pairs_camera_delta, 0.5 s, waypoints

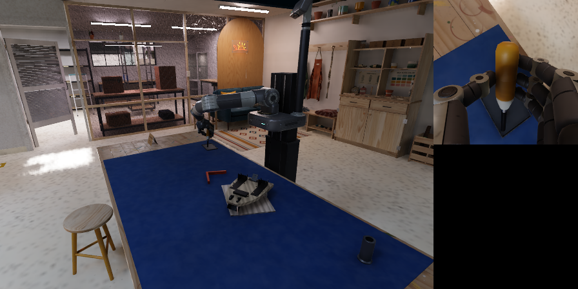R -76 -94 2045, 28 58 76, 96 -15 -24, 28, tips 0 -26 175, 30 25 178, 0 25 177, -30 25 178. Base. Camera 690, -2 -94 -33

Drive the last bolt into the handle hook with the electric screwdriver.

position x=-74 y=+3 z=-104 rotation rx=+2.6 ry=-31.7 rz=-8.7 grip=-15 thumb thumb_x=+0 thumb_y=+22 thumb_z=-9 index index_x=+0 index_y=-12 index_z=-4 middle middle_x=+0 middle_y=-13 middle_z=-5 ring ring_x=+0 ring_y=-12 ring_z=-3 | base forward=+0 left=+0 turn_left=+0.0
